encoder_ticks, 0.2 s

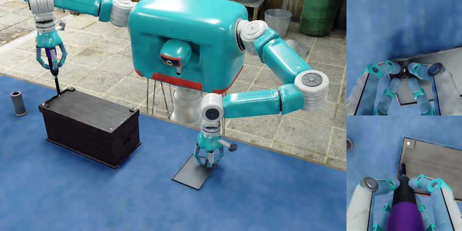R joints 95 78 -70 106 109 -97 -2, 436 -312 269, 0 1 -100, 60 80 1, 22, tips 0 -18 122, 18 0 122, 0 18 122, -17 0 122. L joints 64 63 -73 119 -104 79 99, 390 249 16, 0 0 -100, 88 48 0, 20, tips 0 17 123, 17 0 123, 0 -17 123, -16 0 123. Torso joints 365. Base. Camera 1286 547 837, -75 -36 -56, -43 90 0
3134,2937,1252,3255,3292,943,2024,22,0,-18,122,18,0,122,0,18,122,-17,0,122,2778,2768,1218,3403,867,2953,3171,20,0,17,123,17,0,123,0,-17,123,-16,0,123,365,0,0,2048

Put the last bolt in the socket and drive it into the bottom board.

3132,2938,1252,3257,3291,945,2024,7,-1,5,107,-13,-3,100,-4,-16,97,18,-2,96,2777,2768,1218,3404,866,2952,3171,20,0,17,123,17,0,123,0,-17,123,-17,0,123,365,0,0,2048
